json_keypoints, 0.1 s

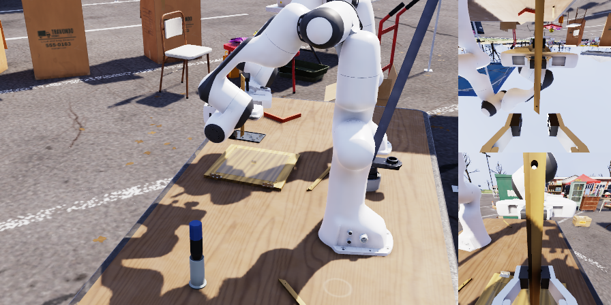R 479 -22 257, -6 100 -5, 100 6 1, 14. L 472 80 301, 0 -100 0, 100 0 0, 32. Camera 34 1705 901, 25 -87 -43, -96 -28 0
{"right": {"points": [486.5, -141.2, 262.2, 462.5, -22.5, 256.4, 496.1, -20.5, 256.7]}, "left": {"points": [471.2, 200.3, 300.8, 497.4, 80.4, 300.9, 445.8, 80.3, 300.9]}}

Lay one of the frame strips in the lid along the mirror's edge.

{"right": {"points": [471.8, -131.1, 259.1, 456.1, -11.0, 258.6, 488.0, -11.1, 258.7]}, "left": {"points": [471.0, 200.3, 300.9, 497.3, 80.4, 300.9, 445.8, 80.2, 300.9]}}
